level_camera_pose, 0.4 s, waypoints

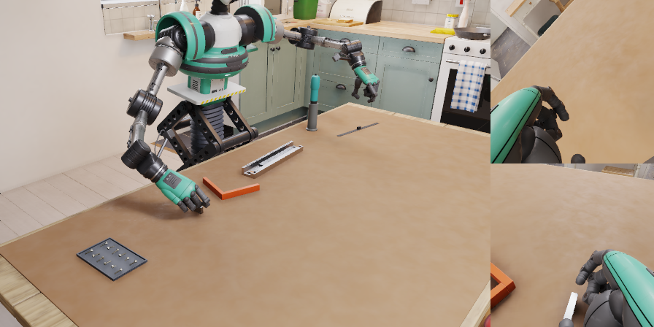R -127 631 1141, 35 84 41, 76 0 -65, 29, tips 16 16 107, 16 77 108, 6 43 74, -10 40 66, -21 39 59. L 473 516 1770, 0 100 0, -56 0 83, 29, tips 16 -17 107, 16 -77 108, 7 -44 74, -10 -40 66, -21 -39 60. Base. Camera 658, 0 41 91, 100 -1 0
R468658535535584541576500435029t500500500i500500500m500500500r500500500l500500500 L618629693500600500444500583029t500500500i500500500m500500500r500500500l500500500 B500500500

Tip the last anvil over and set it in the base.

R468663536535584541575501434030 L618629693500600500445500583029i500501500 B500501500
